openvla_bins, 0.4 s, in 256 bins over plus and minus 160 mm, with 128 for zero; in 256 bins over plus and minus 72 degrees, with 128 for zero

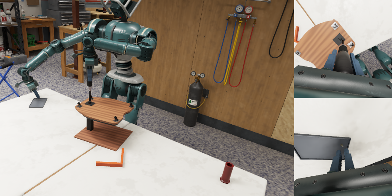R -812 -15 1731, 22 80 56, -51 -40 76, 10. L -326 -114 1321, -9 91 41, -25 -42 87, 35. Base. Camera 808, 10 -91 -41

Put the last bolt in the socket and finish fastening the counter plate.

127 136 131 128 128 128 23 129 129 128 128 128 128 47 128 128 128
